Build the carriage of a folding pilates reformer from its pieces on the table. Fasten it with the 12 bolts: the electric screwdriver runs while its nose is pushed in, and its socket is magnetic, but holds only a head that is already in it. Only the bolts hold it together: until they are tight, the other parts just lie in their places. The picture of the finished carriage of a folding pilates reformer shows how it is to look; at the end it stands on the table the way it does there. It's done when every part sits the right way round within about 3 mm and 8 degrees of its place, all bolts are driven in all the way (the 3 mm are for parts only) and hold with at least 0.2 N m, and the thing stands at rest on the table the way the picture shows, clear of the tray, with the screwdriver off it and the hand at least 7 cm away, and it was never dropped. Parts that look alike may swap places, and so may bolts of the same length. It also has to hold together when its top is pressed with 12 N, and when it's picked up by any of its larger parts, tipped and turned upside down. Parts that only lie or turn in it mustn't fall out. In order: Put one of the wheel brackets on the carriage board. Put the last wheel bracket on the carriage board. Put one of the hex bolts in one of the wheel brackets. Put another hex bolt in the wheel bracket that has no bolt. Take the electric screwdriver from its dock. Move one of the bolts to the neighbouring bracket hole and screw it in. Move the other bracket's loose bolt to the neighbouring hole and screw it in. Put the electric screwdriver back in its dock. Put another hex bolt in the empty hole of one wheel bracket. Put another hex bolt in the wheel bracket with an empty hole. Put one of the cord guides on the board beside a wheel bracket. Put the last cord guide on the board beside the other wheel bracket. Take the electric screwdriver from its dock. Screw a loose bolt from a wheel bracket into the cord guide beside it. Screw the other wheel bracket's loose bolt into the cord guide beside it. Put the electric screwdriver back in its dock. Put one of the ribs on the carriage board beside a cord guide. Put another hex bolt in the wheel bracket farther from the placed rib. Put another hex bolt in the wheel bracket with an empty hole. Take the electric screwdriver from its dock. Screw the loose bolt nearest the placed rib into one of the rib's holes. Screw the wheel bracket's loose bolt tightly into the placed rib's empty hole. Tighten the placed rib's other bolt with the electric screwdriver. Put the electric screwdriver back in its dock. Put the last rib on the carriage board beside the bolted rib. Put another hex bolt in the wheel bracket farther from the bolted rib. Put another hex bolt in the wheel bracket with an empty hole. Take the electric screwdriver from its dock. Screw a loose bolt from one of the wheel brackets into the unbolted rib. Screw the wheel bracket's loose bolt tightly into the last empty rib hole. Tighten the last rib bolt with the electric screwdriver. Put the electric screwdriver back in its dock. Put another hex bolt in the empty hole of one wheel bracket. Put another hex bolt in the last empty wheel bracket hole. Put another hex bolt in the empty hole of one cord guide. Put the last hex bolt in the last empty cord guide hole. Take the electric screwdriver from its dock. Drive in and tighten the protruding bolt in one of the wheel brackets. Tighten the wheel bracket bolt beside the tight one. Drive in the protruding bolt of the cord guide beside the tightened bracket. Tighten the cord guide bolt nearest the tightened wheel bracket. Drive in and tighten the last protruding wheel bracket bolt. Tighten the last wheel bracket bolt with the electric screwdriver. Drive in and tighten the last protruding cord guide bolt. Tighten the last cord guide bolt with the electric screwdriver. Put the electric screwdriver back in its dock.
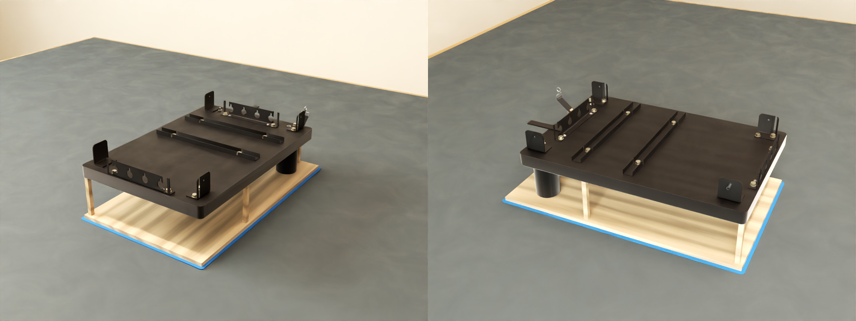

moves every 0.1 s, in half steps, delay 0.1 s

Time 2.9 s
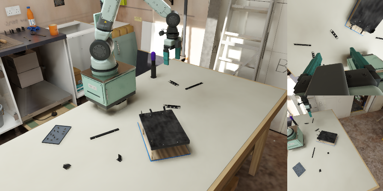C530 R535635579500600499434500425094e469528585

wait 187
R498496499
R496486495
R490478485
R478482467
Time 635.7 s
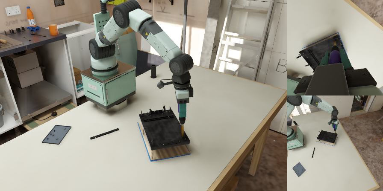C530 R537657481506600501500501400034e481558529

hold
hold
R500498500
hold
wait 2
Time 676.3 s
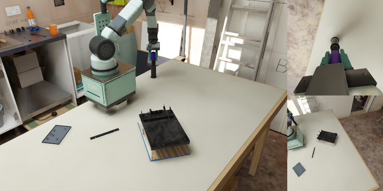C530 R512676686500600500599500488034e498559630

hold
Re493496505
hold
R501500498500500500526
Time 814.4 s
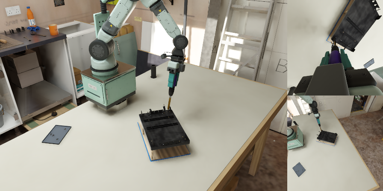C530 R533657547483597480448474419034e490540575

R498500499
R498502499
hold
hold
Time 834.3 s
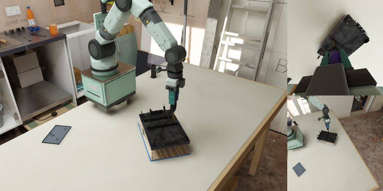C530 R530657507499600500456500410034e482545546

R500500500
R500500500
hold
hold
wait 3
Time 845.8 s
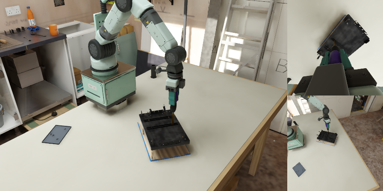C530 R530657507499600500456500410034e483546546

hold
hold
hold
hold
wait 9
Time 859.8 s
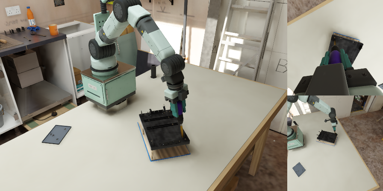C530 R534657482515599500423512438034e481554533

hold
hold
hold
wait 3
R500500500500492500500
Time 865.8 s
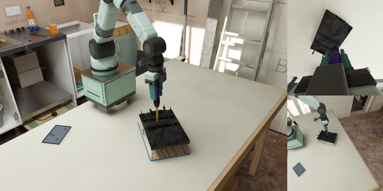C530 R506644500501600500439501421034e465536549

R478520518
R491524508501500503500
hold
R500504500
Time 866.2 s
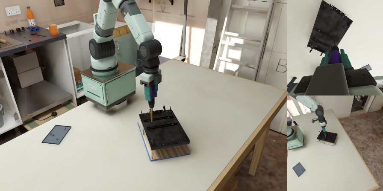C530 R504648501499600501439500421034e466536549

R501498498
hold
hold
hold
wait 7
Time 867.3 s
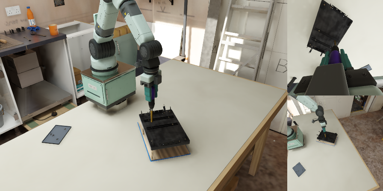C530 R504648501499600501439500421034e466536549

hold
hold
hold
hold
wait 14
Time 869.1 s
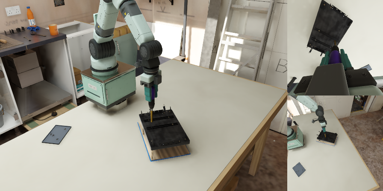C530 R504648501499600501439500421034e466536549

hold
hold
hold
hold
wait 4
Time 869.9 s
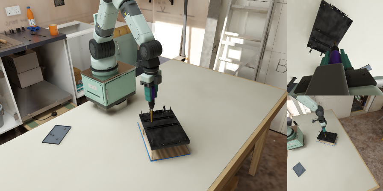C530 R504648501499600501439500421034e466536549

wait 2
R500502500
R500510500
R500518500
R500524500
R500524500
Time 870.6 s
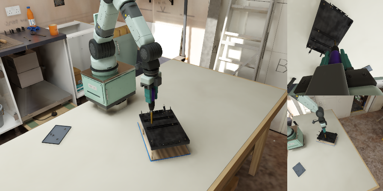C530 R504652501500600501439500421034e467537547

R498520499
R500514500
R500508500
R500504500
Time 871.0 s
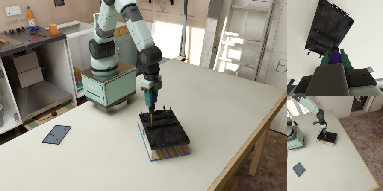C530 R504655501500600501439500421034e468539545

hold
R500502500
R500502500
hold
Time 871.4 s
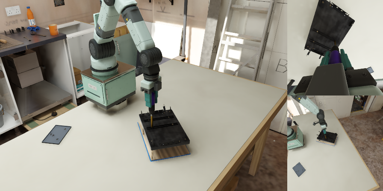C530 R504656501499600501439500421034e469539545

R500500500
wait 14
R500500500
R500502500
R500502500
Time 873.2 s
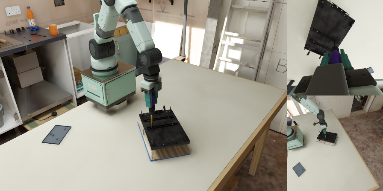C530 R504657501500600501439500421034e469539545

hold
R500502500
hold
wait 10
R500498500
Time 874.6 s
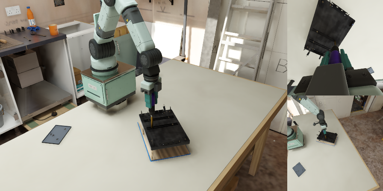C530 R504657501499600501439500421034e469539545

hold
R500496500
hold
R500498500
R500500500
R500502500
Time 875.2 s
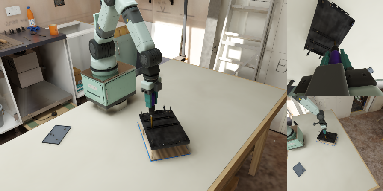C530 R504657501500600501439500421034e469539545

hold
hold
R500500500
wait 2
Re506500506
hold
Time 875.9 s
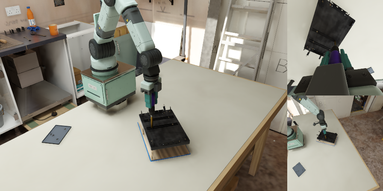C530 R504657501500600501439500421034e469539545

hold
hold
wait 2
R500504500
R500506500
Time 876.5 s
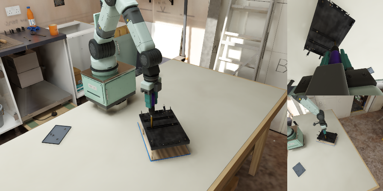C530 R504657501499600501439500421034e470539545

R500508500
R500508500
R500508500
hold
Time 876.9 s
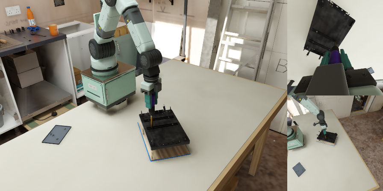C530 R504658501499600501439500421034e470540545

hold
hold
hold
hold
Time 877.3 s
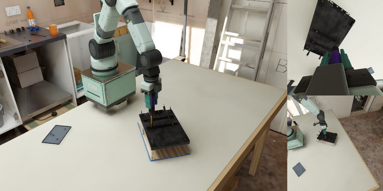C530 R504658501499600501439500421034e470540545

hold
R500508500
hold
hold
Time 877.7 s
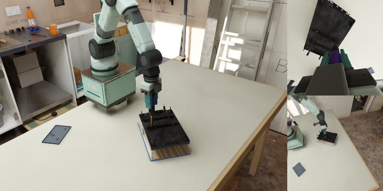C530 R504658501499600501439500421034e470540545

hold
hold
hold
hold
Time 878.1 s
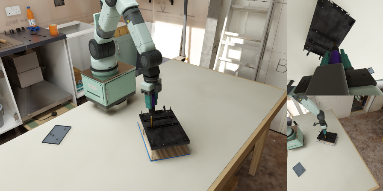C530 R504658501499600501439500421034e470540545

R499508502
hold
hold
R500506500
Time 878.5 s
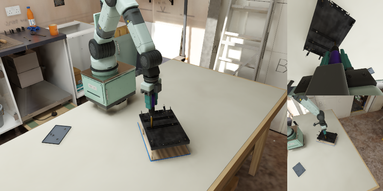C530 R504658501500600501439500421034e470540545

hold
hold
hold
hold
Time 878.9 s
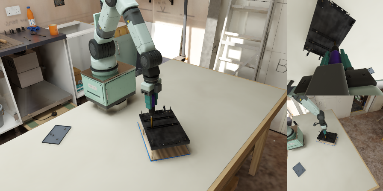C530 R504658501499600501439500421034e470540545

hold
R500508500
hold
hold
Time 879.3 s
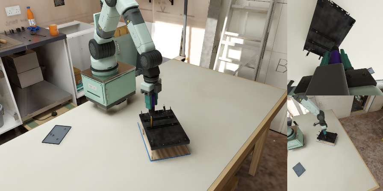C530 R504659501499600501439500421034e470540544

hold
hold
hold
hold
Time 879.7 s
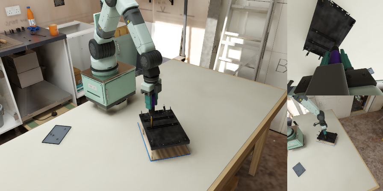C530 R504659501499600501439500421034e470540544

hold
hold
hold
hold
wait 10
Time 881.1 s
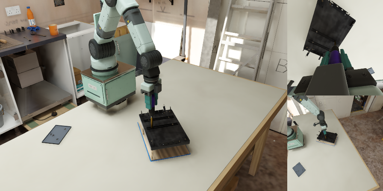C530 R504659501499600501439500421034e470540544

hold
hold
hold
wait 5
R499500502
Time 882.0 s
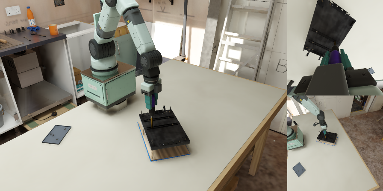C530 R504659501499600501439500421034e470540544

R499492502
R500486500
R500482500
R500470500
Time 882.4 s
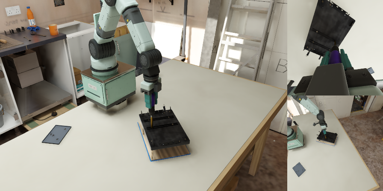C530 R504656501499600501439500421034e469539546

R502460501500502500500
R513458501500506500500
R530464503500510500500
R552472509500518500500
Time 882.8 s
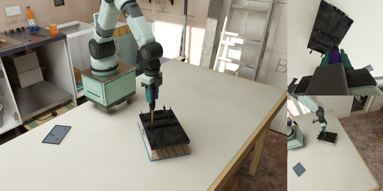C530 R507649502499600501436500424034e468537549

R574480515500526500500
R582486517500528500500
R578486517500526500500
R566492514500522500500
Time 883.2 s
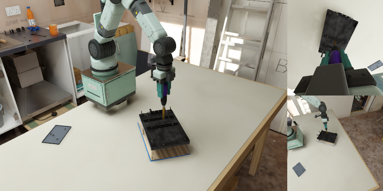C530 R523645505499600501422500437034e476539551

R550502513500516500500
R532512509498510499500
R518520505500506500500
R504516500500504500500
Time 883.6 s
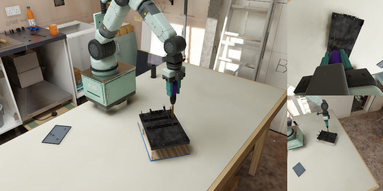C530 R530647507499600500417500444034e481542552

hold
hold
R500498500
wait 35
R500504500
R500514500
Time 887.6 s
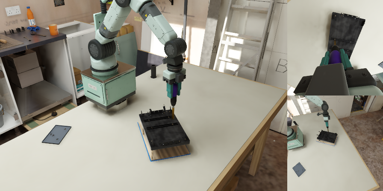C530 R530649507499600501417500445034e482542551

R500522500
R500528500
R500526500
R500522500
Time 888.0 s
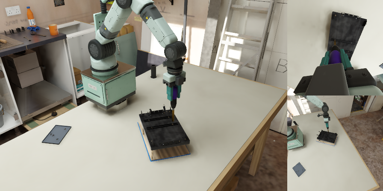C530 R530654507499600501417500445034e484544549

R500514500
hold
hold
hold
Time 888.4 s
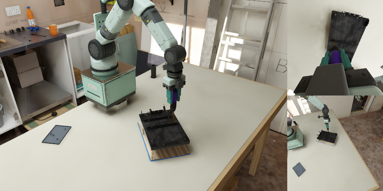C530 R530656507499600501417500445034e484545549

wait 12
R500500500
hold
R500502500
R500504500
R500506500
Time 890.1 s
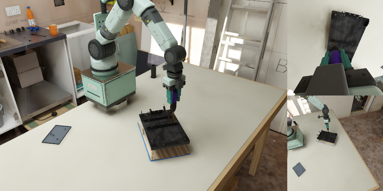C530 R530657507500600501417500445034e485545549

R500506500
R499504502
R499506502
R499506502
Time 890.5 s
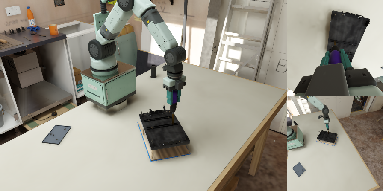C530 R530658507500600500417500445034e485546548

R500506500
R500506500
R499508502
R499508502
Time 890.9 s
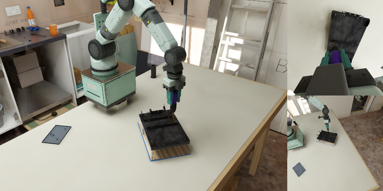C530 R530658507499600501417500445034e485546548

hold
hold
R499508502
hold
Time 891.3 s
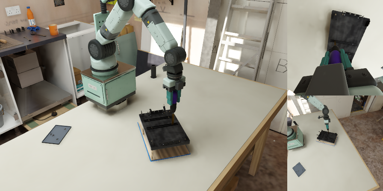C530 R530658507500600500417500445034e485546548

hold
hold
hold
hold
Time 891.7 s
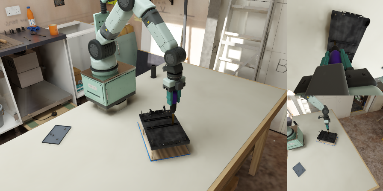C530 R530658507500600500417500445034e485546548

R500508500
hold
hold
R499506502
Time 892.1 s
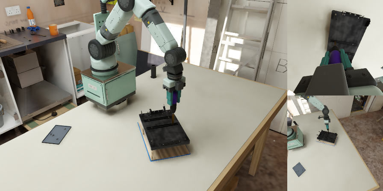C530 R530659507499600501417500445034e485546548

hold
hold
hold
hold
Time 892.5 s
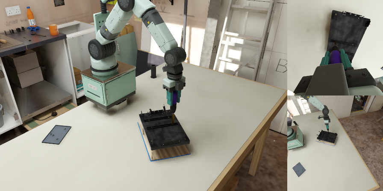C530 R530659507499600500417500445034e485546548

hold
hold
hold
hold
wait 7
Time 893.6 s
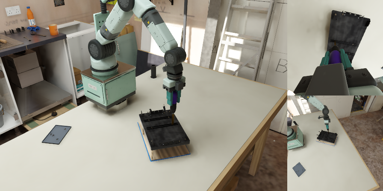C530 R530659507499600500417500445034e485546548

hold
hold
hold
hold
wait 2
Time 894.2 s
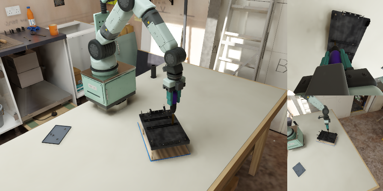C530 R530659507499600500417500445034e485546548

hold
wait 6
R499504502
R499496502
R499488502
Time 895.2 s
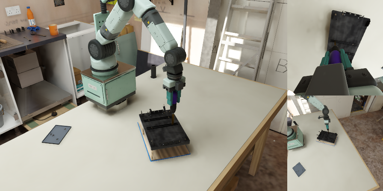C530 R530658507500600500417500445034e485546548

R499484502
R502474501
R502462504
R503454515
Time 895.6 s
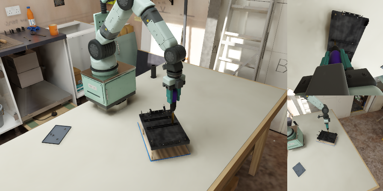C530 R530653508499600501417500445034e483544550

R507452543500496500500
R512460571500490500500
R517468595500480500500
R519476608500472500500
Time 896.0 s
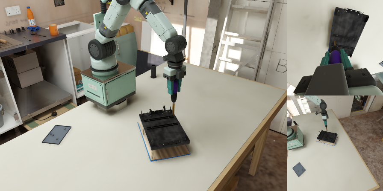C530 R532646518500600500419500441034e480538559

R519484612500464500500
R517488611502458501500
R514492614502454501500
R512492613501452498500
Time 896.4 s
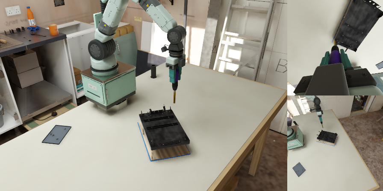C530 R536643541499600500438500421034e477533568

R508494615501448498500
R506494614500446500500
R504496615500444500500
R503496617500442500500
